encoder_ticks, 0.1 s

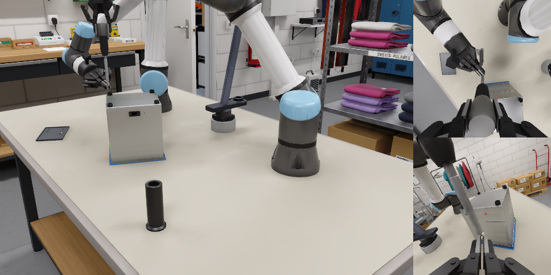R joints -32 -5 132 61 40 39, 377 -246 956, -9 96 -26, 94 0 -33, 3. L joints 53 33 38 71 91 111, 378 -224 1164, 2 1 -100, -85 53 -1, 34. Camera 964 1124 1275, -58 -74 -35, -79 62 0
1681,1991,3550,2738,2506,2489,3,2654,2428,2477,2860,3083,3313,34

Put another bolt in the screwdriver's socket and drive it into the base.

1681,1990,3549,2736,2506,2489,3,2654,2428,2480,2862,3083,3313,24
